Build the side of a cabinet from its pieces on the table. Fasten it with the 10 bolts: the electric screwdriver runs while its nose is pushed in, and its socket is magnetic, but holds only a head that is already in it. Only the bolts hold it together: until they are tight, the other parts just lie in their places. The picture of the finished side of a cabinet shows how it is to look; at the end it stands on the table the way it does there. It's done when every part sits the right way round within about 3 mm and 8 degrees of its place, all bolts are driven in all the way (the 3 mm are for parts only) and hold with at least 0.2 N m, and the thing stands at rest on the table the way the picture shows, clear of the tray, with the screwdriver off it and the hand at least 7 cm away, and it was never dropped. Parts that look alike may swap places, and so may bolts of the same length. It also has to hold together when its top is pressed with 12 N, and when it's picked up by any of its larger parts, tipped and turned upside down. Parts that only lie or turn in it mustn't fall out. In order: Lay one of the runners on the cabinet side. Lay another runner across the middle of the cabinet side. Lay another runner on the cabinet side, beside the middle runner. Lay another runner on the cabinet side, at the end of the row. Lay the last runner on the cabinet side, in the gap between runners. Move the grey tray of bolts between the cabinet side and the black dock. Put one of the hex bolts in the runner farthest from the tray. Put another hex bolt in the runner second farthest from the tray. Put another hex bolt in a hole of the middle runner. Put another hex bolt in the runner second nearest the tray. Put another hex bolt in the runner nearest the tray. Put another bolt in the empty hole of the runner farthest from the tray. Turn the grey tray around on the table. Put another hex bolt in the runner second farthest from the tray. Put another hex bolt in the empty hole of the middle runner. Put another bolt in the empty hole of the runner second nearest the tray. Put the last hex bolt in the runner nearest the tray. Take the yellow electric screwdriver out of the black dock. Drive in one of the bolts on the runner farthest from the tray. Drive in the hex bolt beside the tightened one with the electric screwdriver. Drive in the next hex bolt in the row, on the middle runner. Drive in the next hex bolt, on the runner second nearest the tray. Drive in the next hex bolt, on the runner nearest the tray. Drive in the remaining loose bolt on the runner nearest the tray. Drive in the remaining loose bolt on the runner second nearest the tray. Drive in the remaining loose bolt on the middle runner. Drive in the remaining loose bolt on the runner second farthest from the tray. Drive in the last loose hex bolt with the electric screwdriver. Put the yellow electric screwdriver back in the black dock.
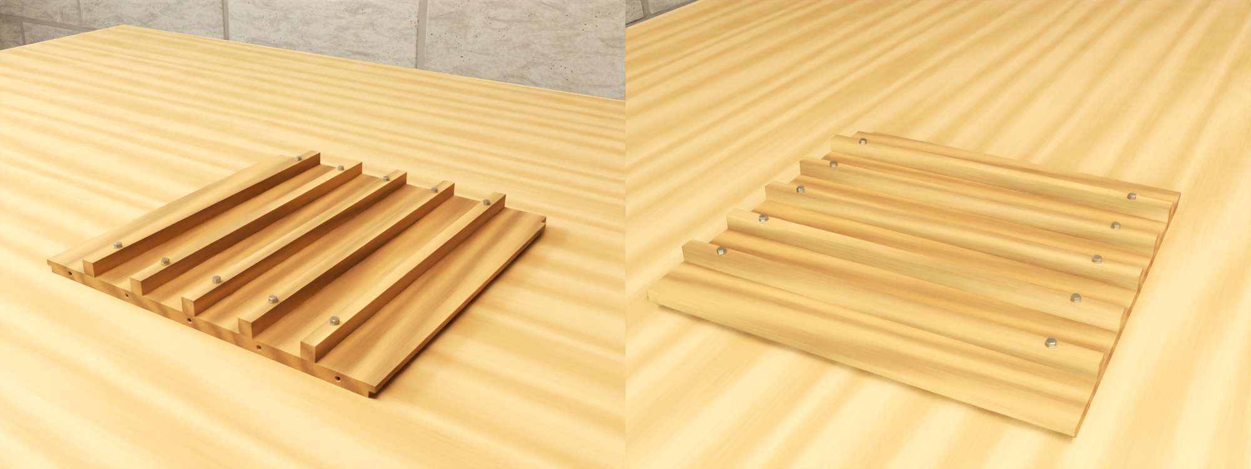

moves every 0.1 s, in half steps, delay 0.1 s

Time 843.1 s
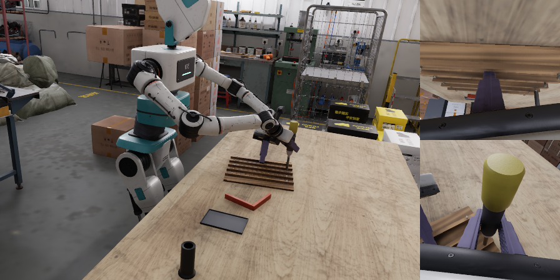C520 R605634613562560550563500423030e491596559 L574661630481567428598517490000e543595735

R502510499
hold
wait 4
R502512499 L496532507
R502514499
R502514499
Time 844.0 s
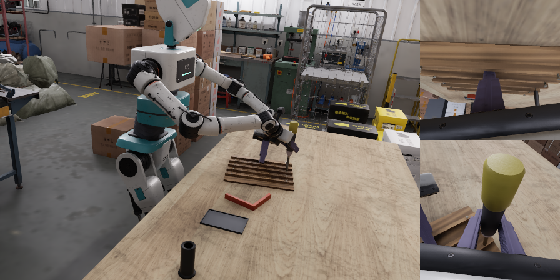C520 R605634613562560551563500423030e491596559 L574661630481567428598517490000e543595735

hold
hold
hold
hold
hold
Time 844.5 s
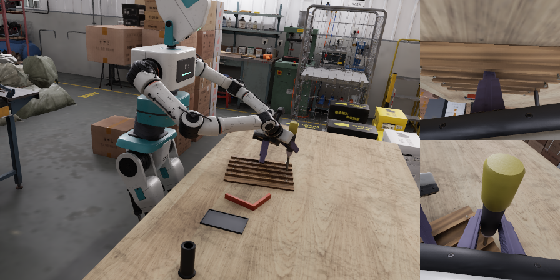C520 R605635613562560551563500423030e491596559 L574661630481567428598517490000e543595735

R502514499
hold
R502516499
hold
R500516498
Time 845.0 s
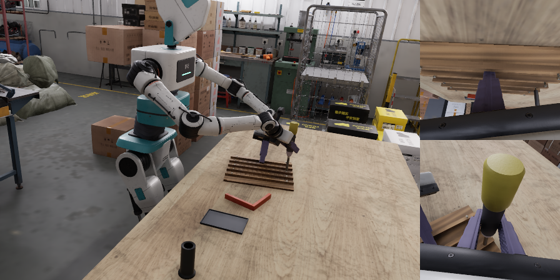C520 R605635613562560551563500423030e491596559 L574661630481567428598517490000e543595735

R500516498
hold
R502516499
hold
hold
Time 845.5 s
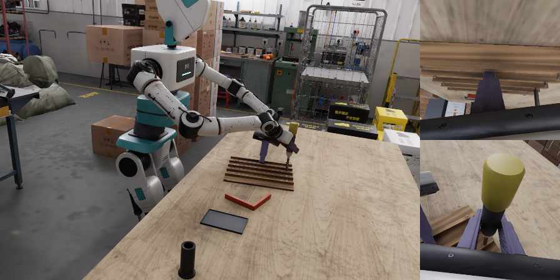C520 R605635613562560551563500423030e491597559 L574661630481567428598517490000e543595735

hold
hold
R502516499
hold
R502518499
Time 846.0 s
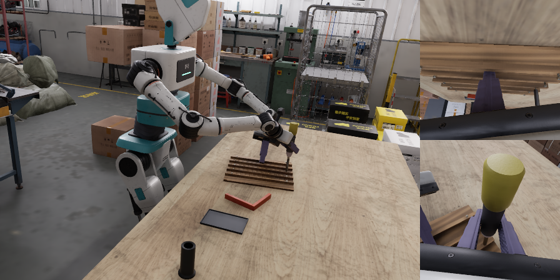C520 R605635613562560551563500423030e491597559 L574661630481567428598517490000e543595735

hold
hold
hold
R500518498
hold
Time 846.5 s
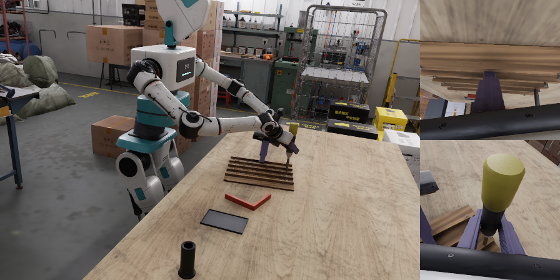C520 R605636613562560551563500423030e491597559 L574661630481567428598517490000e543595735

R502518499
R502518499
hold
hold
R502518499
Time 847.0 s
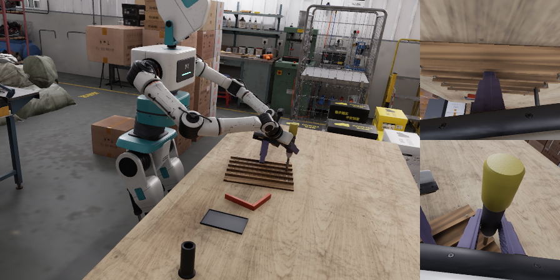C520 R605636613562560551563500423030e491597559 L574661630481567428598517490000e543595735

hold
hold
R500518498
hold
R502518499
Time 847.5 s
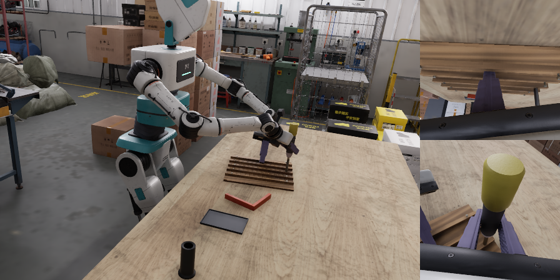C520 R605636613562560551563500423030e491597559 L574661630481567428598517490000e543595735

R502518499
hold
hold
R502518499
hold
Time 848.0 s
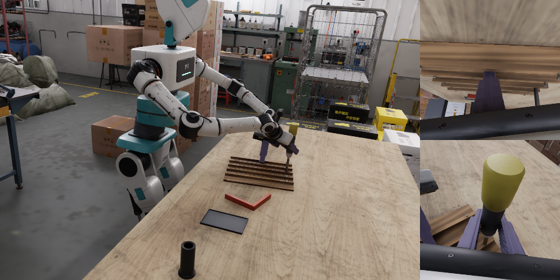C520 R605637613562560551563500423030e491597559 L574661630481567428598517490000e543595735

hold
R502518499
hold
hold
hold
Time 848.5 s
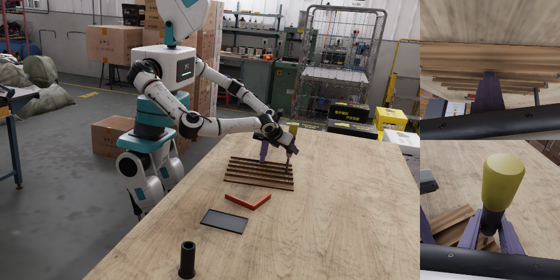C520 R605637613561560551564500423030e491597560 L574661630481567428598517490000e543595735

hold
hold
hold
hold
Re501494494
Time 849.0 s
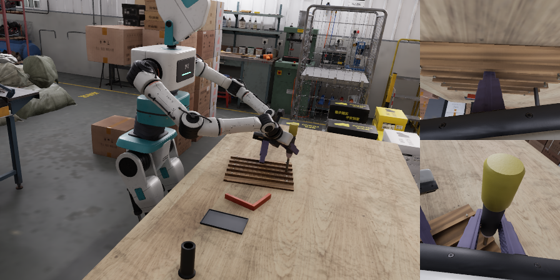C520 R605637613562560551563500423030e491597560 L574661630481567428598517490000e543595735

hold
hold
hold
R500518498
hold
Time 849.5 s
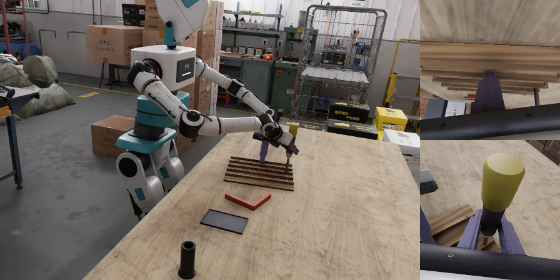C520 R605637613562560551563500423030e491596559 L574661630481567428598517490000e543595735

R500512498
R500506498
R500496498
R500490498
R502482509
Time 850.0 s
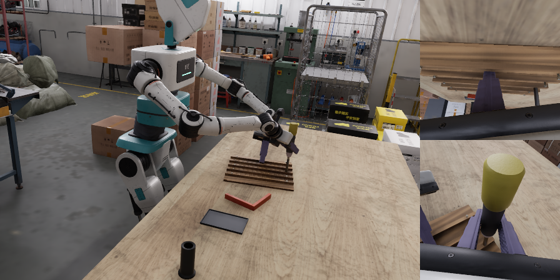C520 R605636613562560551563500423030e491595558 L574661630481567428598518490000e543595735

R503472523
R504476544 L496530507
R505490557
R506494555 L496532507
R505496542
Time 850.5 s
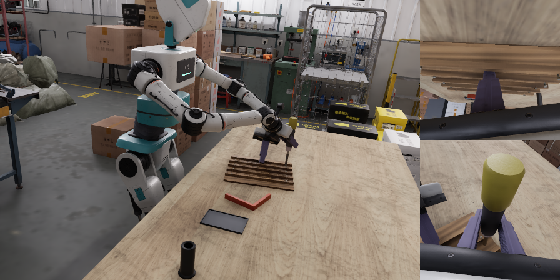C520 R605631622561561550563500423030e494593560 L574661630481567428598518490000e543595735

R503498523
R503500507
R502500500
hold
hold
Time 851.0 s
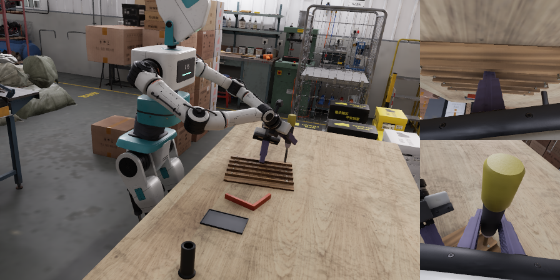C520 R605631628562561550563500423030e496593563 L574661630481567428598518490000e543595735

hold
hold
hold
hold
hold
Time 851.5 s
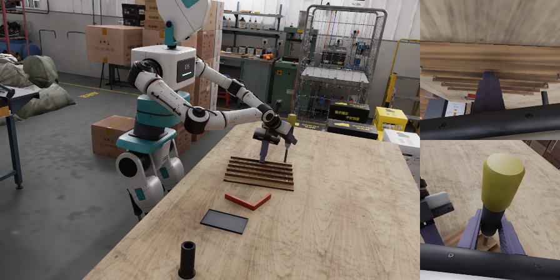C520 R605631628562561550563500423030e496593563 L574661630481567428598518490000e543595735

hold
hold
hold
hold
hold
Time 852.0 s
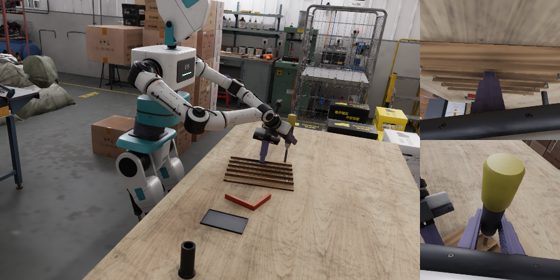C520 R605631628562561550563500423030e496593563 L574661630481567428598518490000e543595735

hold
hold
hold
hold
hold
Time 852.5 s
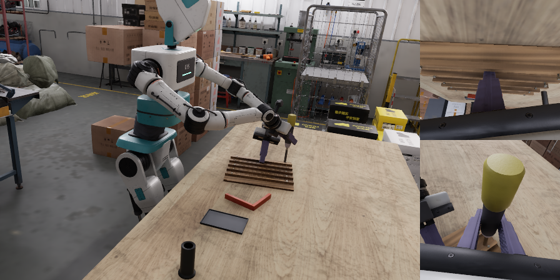C520 R605631628562561550563500423030e496593563 L574661630481567428598518490000e543595735

hold
hold
hold
hold
hold
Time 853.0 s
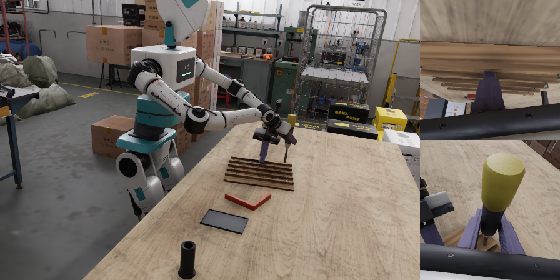C520 R605631628562561550563500423030e496593563 L574661630481567428598518490000e543595735

hold
hold
hold
hold
hold
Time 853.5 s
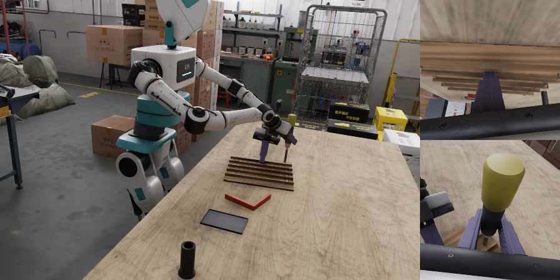C520 R605631628562561550563500423030e496593563 L574661630481567428598518490000e543595735

R503500497
R508498492
R511498488
R509500488
R509504490 L496530507
R506510493
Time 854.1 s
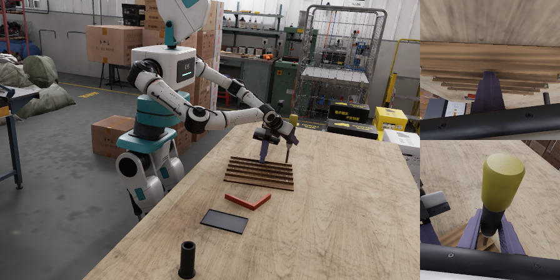C520 R607630626562561550563500423030e496593563 L574661630481567428598518490000e543595735

R502512500
R502510500
R502506499
R500504498
hold
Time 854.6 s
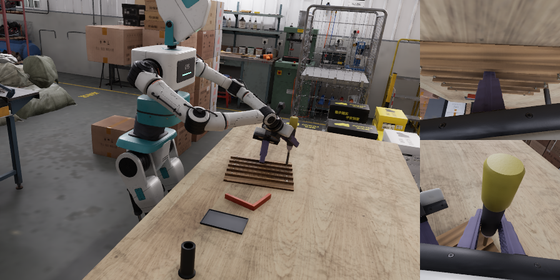C520 R607632625562561550563500423030e496593563 L574661630481567428598518490000e543595735

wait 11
R502502499
R502504499
R502506500
R502506500
R502506499
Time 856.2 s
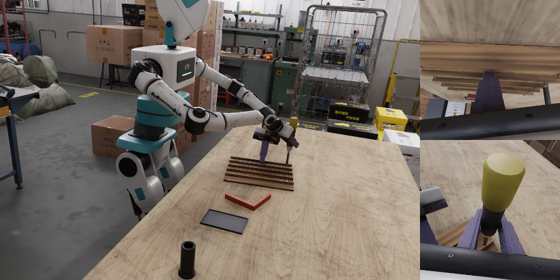C520 R607633625562561550563500423030e496594563 L574661630481567428598518490000e543595735

R502506499
hold
R502504500
R502506500
hold
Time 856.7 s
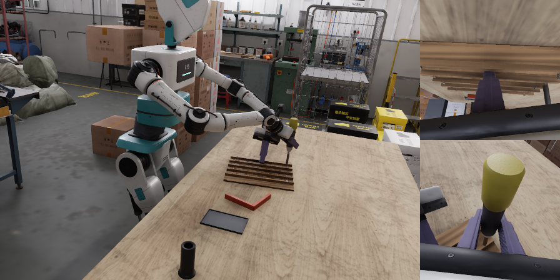C520 R607634625562561550563500423030e496594564 L574661630481567428598518490000e543595735

R502508499
hold
R502510499
hold
R502510499
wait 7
R502512499
R502514499
R502514499
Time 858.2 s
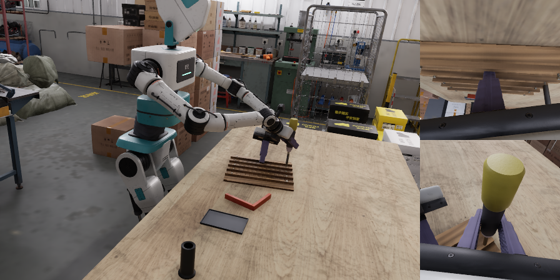C520 R607634625562561550563500423030e496594564 L574661630481567428598517490000e543595735

R502514499
hold
R502514499
hold
hold
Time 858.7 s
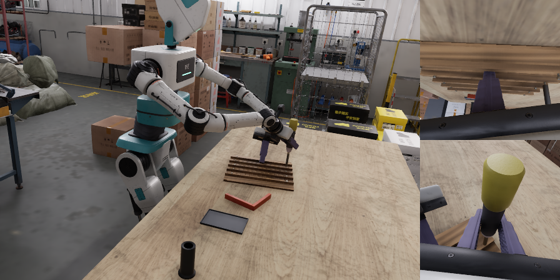C520 R607635625562561551563500423030e496595564 L574661630481567428598517490000e543595735

R502514499
hold
R502516499
R502516499
R502516499
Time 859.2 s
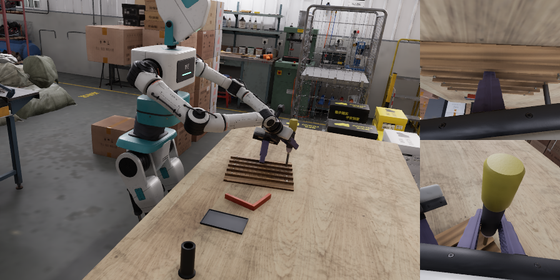C520 R607635625562561551563500423030e496595564 L574661630481567428598517490000e543595735

R502518499
hold
hold
L496532507
hold
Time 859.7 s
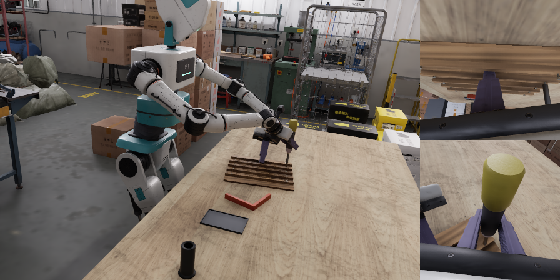C520 R607636625562561551563500423030e496595564 L574661630481567428598517490000e543595735

hold
R502516499
hold
R502518499
hold
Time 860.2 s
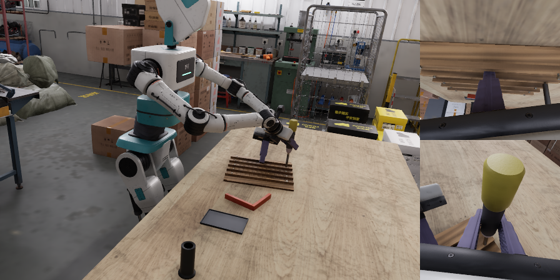C520 R607636625562560550563500423030e496595564 L574661630481567428598517490000e543595735

R502518499
hold
R502518499
hold
R502518499
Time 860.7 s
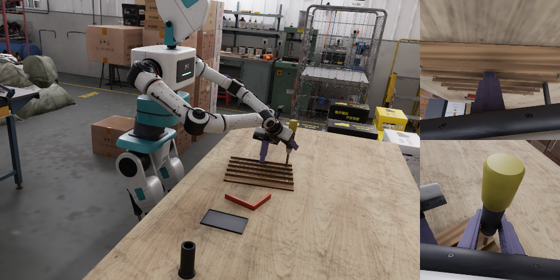C520 R607636625562560551563500423030e496595564 L574661630481567428598517490000e543595735

hold
R502518499
hold
R502520499
hold
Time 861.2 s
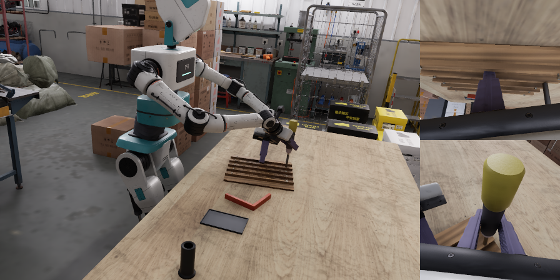C520 R607636625562560551563500423030e496595564 L574661630481567428598517490000e543595735

hold
R502518499
hold
R502518499
hold
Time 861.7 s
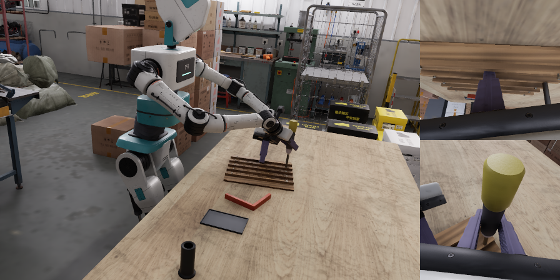C520 R607636625562560550563500423030e496595564 L574661630481567428598517490000e543595735

R502518499
hold
R502518499
hold
R502518499
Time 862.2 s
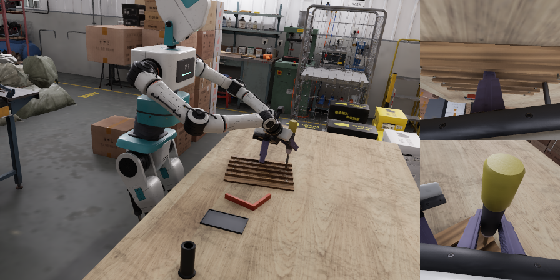C520 R607637625562560551563500423030e496595564 L574661630481567428598517490000e543595735

hold
hold
hold
hold
hold
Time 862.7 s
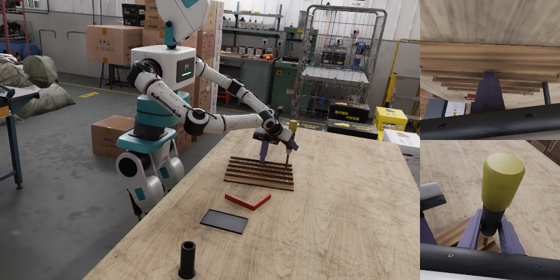C520 R607637626562560551563500423030e496595564 L574661630481567428598517490000e543595735

R502520499
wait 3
R502514499
R502508499
R502498499
R502490499
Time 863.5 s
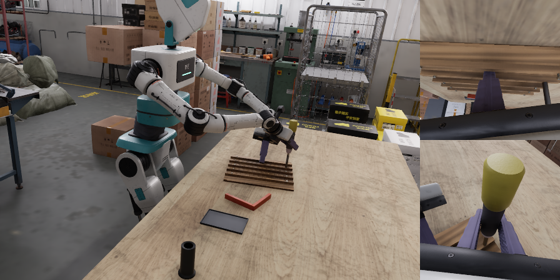C520 R607636626562560551563500423030e496595564 L574661630481567428598517490000e543595735

R502486509
R501476521 L496530507
R502470546
R503486558
R503492558e517490522
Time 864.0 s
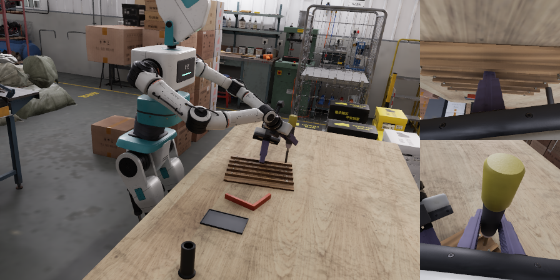C520 R607632632561561550563500423030e497593565 L574661630481567428598518490000e543595735

R504492544
R502496525
hold
hold
R502502499
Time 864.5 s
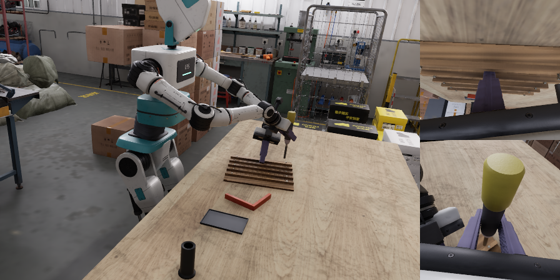C520 R607631640562561550563500423030e500592570 L574661630481567428598518490000e543595735

hold
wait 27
R502500499
R506498493
R511496488
R511498486
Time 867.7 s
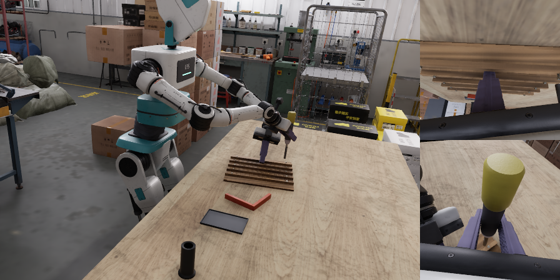C520 R608631640562561550563500423030e500592570 L574661630481567428598518490000e543595735

R511502488
R508506492
R505510497
R500512500
R500510500
